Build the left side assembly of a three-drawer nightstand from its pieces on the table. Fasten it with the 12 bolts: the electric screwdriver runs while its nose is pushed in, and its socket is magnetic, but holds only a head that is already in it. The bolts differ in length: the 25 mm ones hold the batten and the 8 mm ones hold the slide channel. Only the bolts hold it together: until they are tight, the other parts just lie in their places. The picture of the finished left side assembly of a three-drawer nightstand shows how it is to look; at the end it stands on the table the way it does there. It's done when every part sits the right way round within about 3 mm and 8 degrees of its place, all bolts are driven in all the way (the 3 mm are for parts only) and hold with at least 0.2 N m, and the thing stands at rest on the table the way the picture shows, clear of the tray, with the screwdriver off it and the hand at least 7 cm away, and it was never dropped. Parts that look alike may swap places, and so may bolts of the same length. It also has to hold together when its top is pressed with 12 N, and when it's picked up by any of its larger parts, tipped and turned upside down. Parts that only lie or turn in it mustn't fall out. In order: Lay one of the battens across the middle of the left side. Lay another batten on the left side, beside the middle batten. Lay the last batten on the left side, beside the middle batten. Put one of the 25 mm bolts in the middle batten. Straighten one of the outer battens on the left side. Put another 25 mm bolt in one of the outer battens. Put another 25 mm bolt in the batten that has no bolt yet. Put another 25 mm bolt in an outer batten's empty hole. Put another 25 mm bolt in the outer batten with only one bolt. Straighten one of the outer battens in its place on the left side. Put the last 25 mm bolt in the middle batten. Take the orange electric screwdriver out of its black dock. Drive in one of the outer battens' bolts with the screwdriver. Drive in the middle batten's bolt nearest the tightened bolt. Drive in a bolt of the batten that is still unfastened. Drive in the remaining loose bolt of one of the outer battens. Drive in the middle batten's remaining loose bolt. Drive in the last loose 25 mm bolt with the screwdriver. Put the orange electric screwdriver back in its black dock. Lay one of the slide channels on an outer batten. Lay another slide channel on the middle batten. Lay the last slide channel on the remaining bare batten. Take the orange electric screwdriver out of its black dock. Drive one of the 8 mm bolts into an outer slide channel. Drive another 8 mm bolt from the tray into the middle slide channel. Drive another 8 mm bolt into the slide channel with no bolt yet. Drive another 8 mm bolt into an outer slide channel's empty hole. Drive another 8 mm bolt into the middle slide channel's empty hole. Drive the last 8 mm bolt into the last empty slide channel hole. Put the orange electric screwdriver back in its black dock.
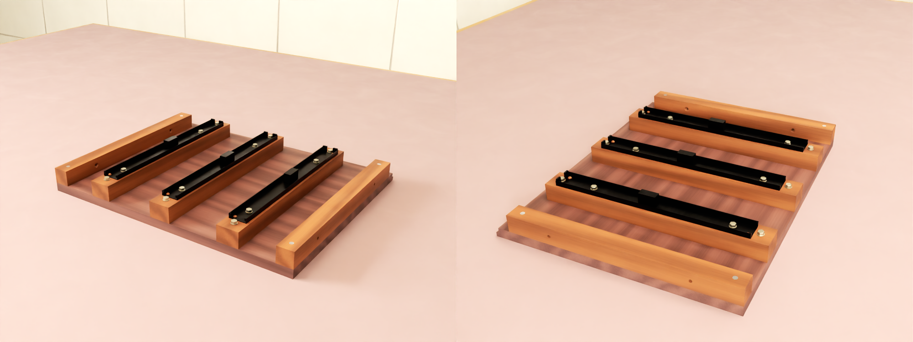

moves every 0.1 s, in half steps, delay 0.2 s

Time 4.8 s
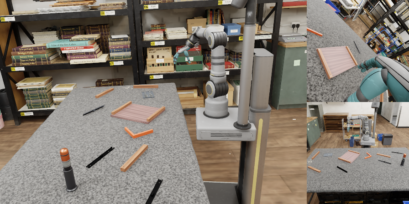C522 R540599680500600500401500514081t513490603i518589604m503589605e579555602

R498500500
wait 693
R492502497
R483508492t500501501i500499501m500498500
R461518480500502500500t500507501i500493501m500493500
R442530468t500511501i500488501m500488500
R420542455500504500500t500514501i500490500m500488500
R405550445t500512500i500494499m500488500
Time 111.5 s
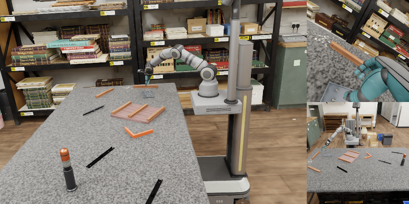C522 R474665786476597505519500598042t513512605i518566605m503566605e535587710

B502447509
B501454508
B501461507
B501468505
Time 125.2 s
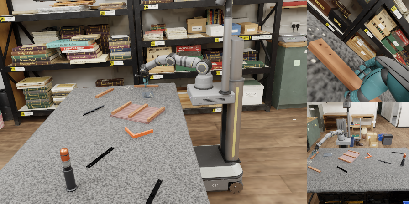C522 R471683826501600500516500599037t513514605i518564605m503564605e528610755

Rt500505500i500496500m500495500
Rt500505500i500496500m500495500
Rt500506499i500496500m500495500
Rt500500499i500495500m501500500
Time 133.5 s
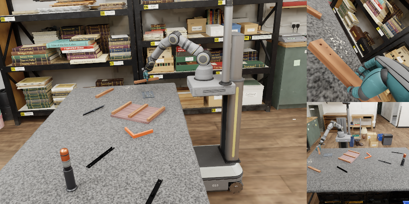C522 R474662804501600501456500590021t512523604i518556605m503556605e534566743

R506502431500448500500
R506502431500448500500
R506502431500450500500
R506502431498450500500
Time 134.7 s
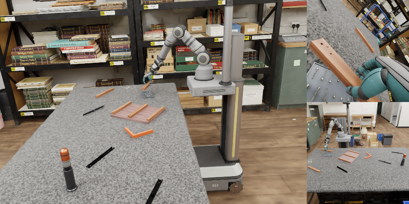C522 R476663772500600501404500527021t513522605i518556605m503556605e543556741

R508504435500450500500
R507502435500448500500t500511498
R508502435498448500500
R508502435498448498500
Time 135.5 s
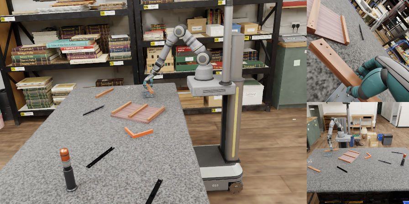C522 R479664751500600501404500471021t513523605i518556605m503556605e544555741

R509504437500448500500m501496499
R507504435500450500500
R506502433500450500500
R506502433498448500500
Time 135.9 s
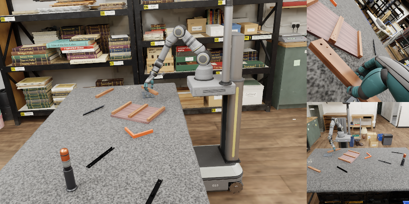C522 R480665741500600501416500445021t513523605i518556605m503556605e543555739

R508502433498448500500
R508502433500448500500
R508504433500448500500
R507502435500448500500
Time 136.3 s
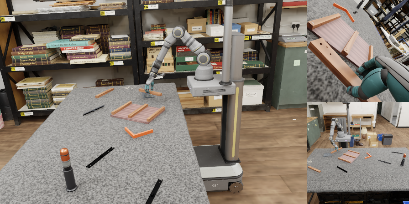C522 R481665730499600501435500424021t513523605i518556605m504556605e541557737

R505502435500448498500
R505500435500450498500
R504500433500450500500t501511497
R505500435500450500500
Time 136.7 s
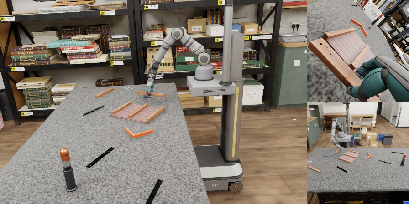C522 R482666720499600500458500409021t513523605i518556605m504556605e538558734

R507500435500448500500
R507500435500448500500
R508502433498448500500
R508504435498448500500
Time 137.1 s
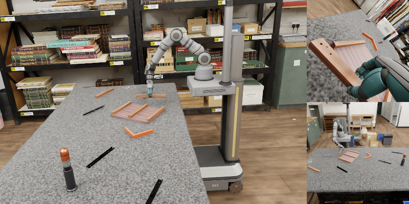C522 R483666709499600500485500401021t513523605i518556605m504556605e535561729

R508504435500448500500
R508502435500450500500
R507502435500450500500
R507500435500450500500
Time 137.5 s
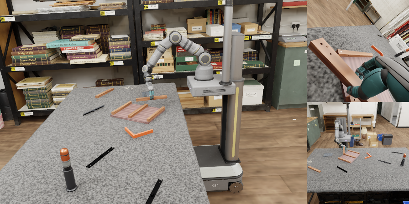C522 R484667698499600500513500401021t513523605i518556605m504556605e532564725

R507502437500448500500
R507502435500448500500
R508502435500448500500
R508502435500450500500e490536447
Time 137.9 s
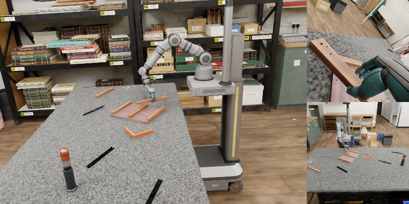C522 R485667688499600500540500408021t513523605i518556605m504556605e530568719

R510502434500450500500e495538436
R511500436500448500500
R509500437500448500500e500544430
R507500441500452500500
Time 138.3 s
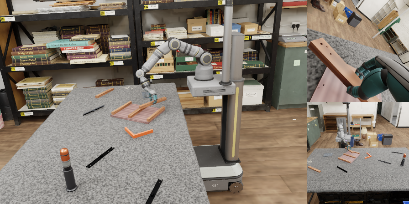C522 R486668677499600499564500423021t513523605i518556605m504556605e528574711

R506502447500458500500e505544437
R505502459500468500500
R505500471500478500500
hold
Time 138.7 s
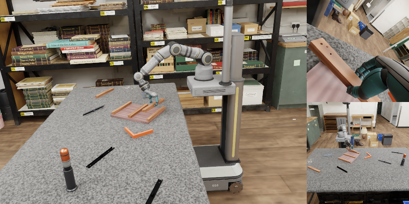C522 R488668668500600499582500443021t513523605i518556605m504556605e528580701

hold
hold
hold
hold
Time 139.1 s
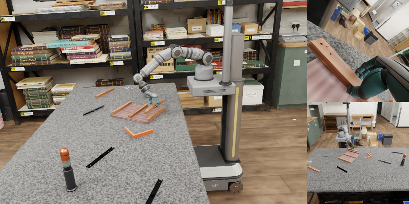C522 R488668664500600500587500451021t513523605i518556605m504556605e528584697

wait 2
B504500500
B515500500
B526499500
B527499500
B517499500
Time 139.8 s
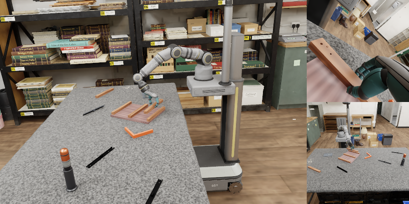C522 R487668664499600500587500451021t513523605i518556605m504556605e526584697

R504496502500498500500
R506496501
hold
hold
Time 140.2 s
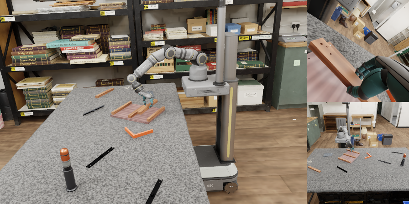C522 R478668664500600500587500451021t513523605i518556605m504556605e518584697

hold
hold
hold
hold
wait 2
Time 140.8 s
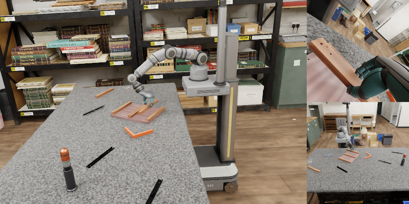C522 R479668664500600500588500452021t513523605i518556605m504556605e519584697

hold
Rt502511497
hold
hold
Rt501510497
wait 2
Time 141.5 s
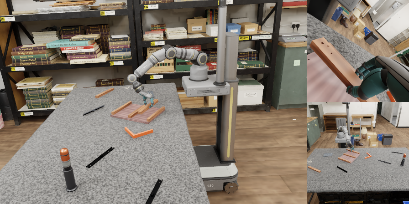C522 R479668664500600500588500452020t514523605i518556605m504556605e519584697

Rt500511497
hold
hold
hold
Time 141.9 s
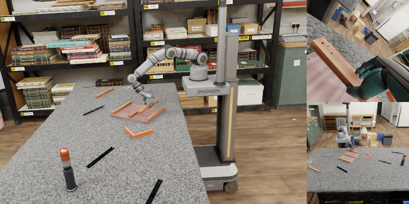C522 R479668664500600500588500452021t514523604i518556605m504556605e519584697

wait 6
Rt500510498
hold
hold
hold
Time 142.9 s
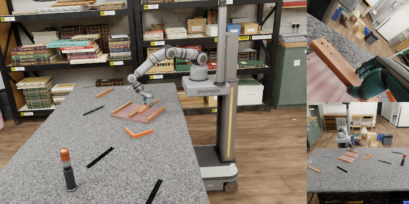C522 R479668664500600500588500452021t513523605i518556605m504556605e519584697

hold
R500500502
R500504502m499496498
R498512502
R498522504500498502500t501511497
R499532506498498504500
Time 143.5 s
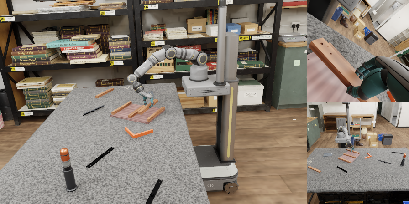C522 R479669664500600500588500452021t513522605i518556605m503556605e519584697

R499538508e499520492
R499540510
R499538508
R499532506500498502500t500511497
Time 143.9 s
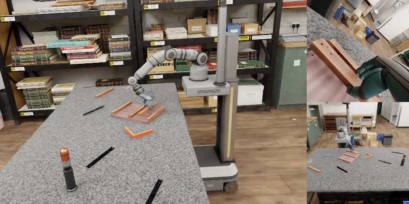C522 R478674665498600499588501452020t513523605i518556605m502556605e518586697

R498524504
R498516502
R498510502
Rm501496499
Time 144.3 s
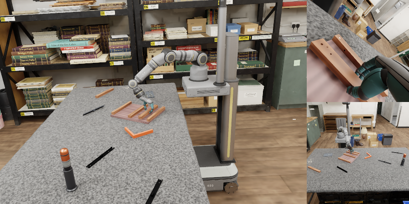C522 R478679666498600499588502453020t513523605i518556605m502556605e517590696

R500504502
hold
hold
hold
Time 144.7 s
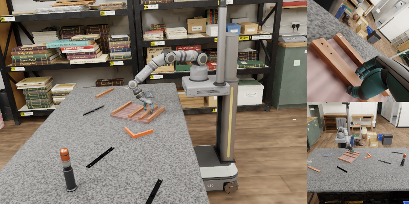C522 R478680666497600499588502453020t513523605i518556605m503556605e517591696

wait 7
Rt500510498
hold
Rt500507498i500496499m500497499
Rt500502500i500499500m500499500
Rt500499500i500501500m500501500
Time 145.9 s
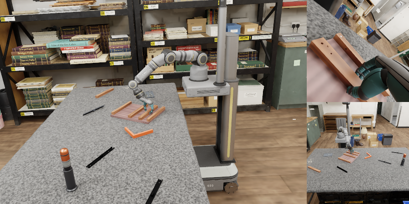C522 R478680666497600499588502453021t513522605i518556605m503556605e517591696

Rt500499500i500502500m500502500
Rt500499500i500502500m500503500
Rt500498500i500503500m500503500
Rt500493500i500507500m500506500
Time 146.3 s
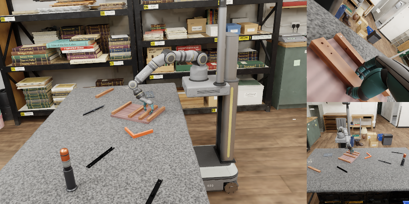C522 R478680666497600499588502453024t513520605i518557605m503557605e517592696

Ri500506500m500506500
hold
hold
hold
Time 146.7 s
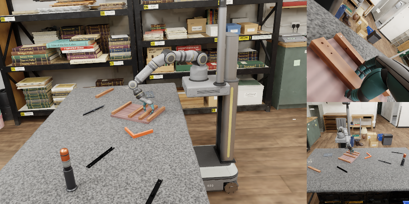C522 R478680666497600499588502453036t513515605i518564605m503564605e517592696

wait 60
R500496500
R500492502
R500478502
R502460502
R500436502500502500500
R498418504500504500500
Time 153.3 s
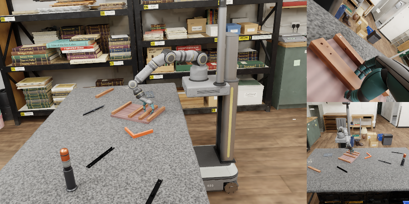C522 R478679666497600499588502453038t513514605i518564605m503565605e517591696

R493416513500512500500t500498500i500502500m500502500
R489426523502520498500
R480448535502530498500
R475470543502538498500
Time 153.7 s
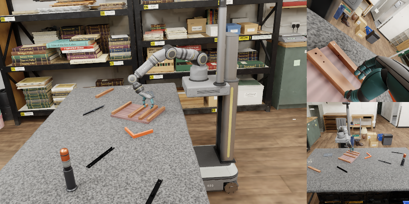C522 R478669666497600499587502451039t513513605i518565605m503565605e519583696

R470486550502546498500
R468494554502550496500
R466498554502550496500
R468500556504550496500
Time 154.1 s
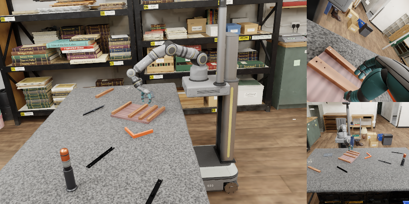C522 R474662672498600501577502436042t513512605i518566605m503567605e520578700

R468502556504550496500
R470502556502552496500
R470502556502552498500
R470502556502550498500
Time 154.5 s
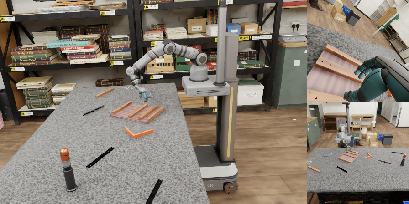C522 R469662680501600503556502417042t513512605i518566605m503567605e519577705

R468500554502550498500
R468500554500550496500
R468498556500552496500
R470500558500550496500
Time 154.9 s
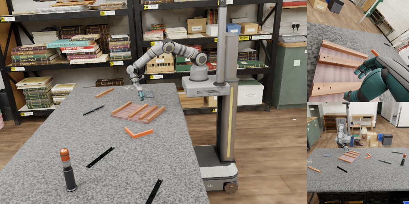C522 R464663689504600503532502405042t513512605i518566605m503567605e518575709

R468500558500550496500
R466500556500550496500
R466500554500552496500
R466500552500552496500
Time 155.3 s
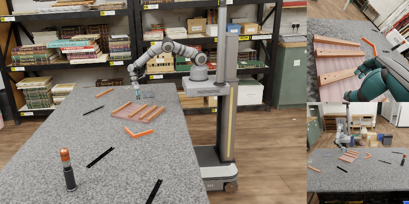C522 R459663698506600501505501400042t513512605i518566605m503567605e517575713

R466500552500552496500
R466500554500550496500
R468500556498550496500
R468500558498550498500
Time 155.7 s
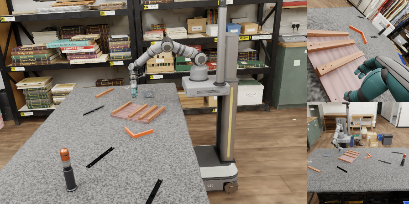C522 R454663706509600499477501403042t513512605i518566605m503567605e517575717

R470502556498550498500
R468500556498550498500
R468500554498552496500
R468500554498552496500
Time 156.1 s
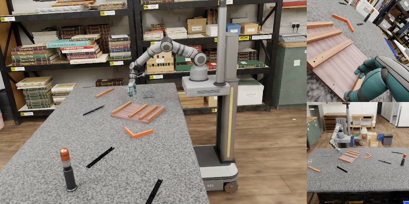C522 R449663715510599495451501413042t513512605i518566605m503567605e517575720

R468502554498552498500
R468502554498550498500
R468502554498550498500
R470502554496550498500
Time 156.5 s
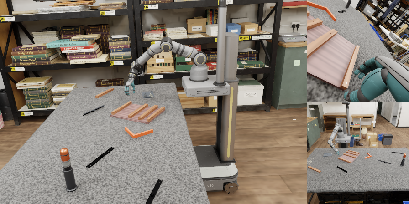C522 R444663723510599491429501430042t513512605i518566605m503567605e516575722

R470502554496552498500
R472502556496552500500
R472502556496550500500
R472502556496550500500
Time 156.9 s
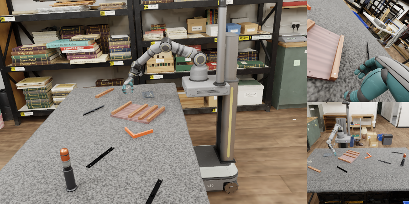C522 R439664731508599486412501452042t513512605i518566605m503567605e516576724

R470502556496550500500
R468502554496552500500
R468500554496552500500
R468500556496552500500
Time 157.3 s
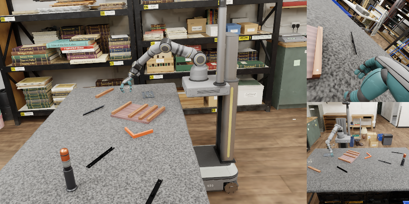C522 R435664740504598482403500478042t513512605i518566605m503567605e515577725

R470500556498550500500
R470500554498550500500
R472498554496550502500
R472498552496550502500
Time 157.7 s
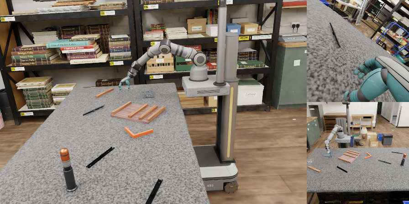C522 R429664748499598480400500505042t513512605i518566605m503567605e514579725

R472498550496548502500
R475500547498544502500
R478500539498536502500
R485500528500526502500
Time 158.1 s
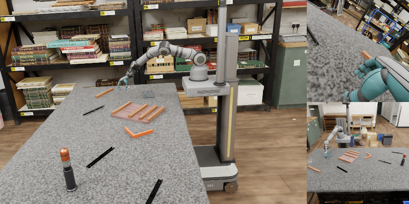C522 R425664757493597479405500532042t513512605i518566605m503567605e513583725

R492500517
R495498509500508500500
hold
hold
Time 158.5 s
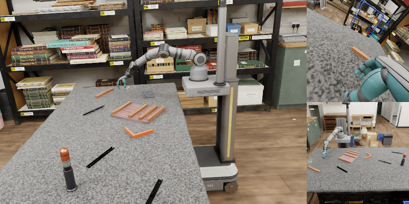C522 R422664762489597479412500547042t513512605i518566605m503567605e512587724

hold
hold
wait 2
B501499500
B503498500
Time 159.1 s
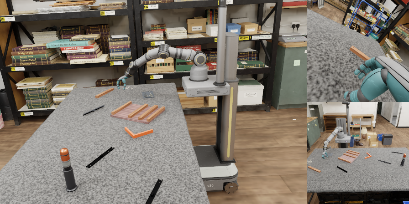C522 R422664762489597479413500549042t513512605i518566605m503567605e512587724

R500500500 B505496500
B507495500
B508494500
B508494500
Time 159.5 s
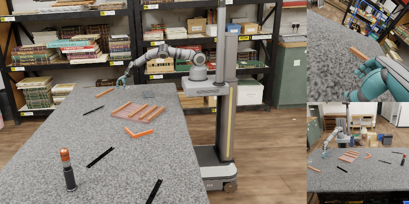C522 R420664763489597480413500549042t513512605i518566605m503567605e511587724

B507494500
B506495500
B505496500
B504497500
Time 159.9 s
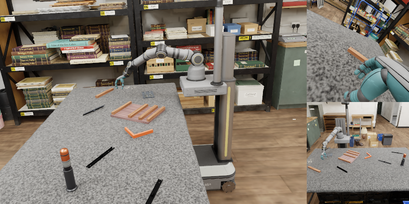C522 R417664766489597479413500549042t513512605i518566605m503567605e507587727

hold
hold
hold
hold
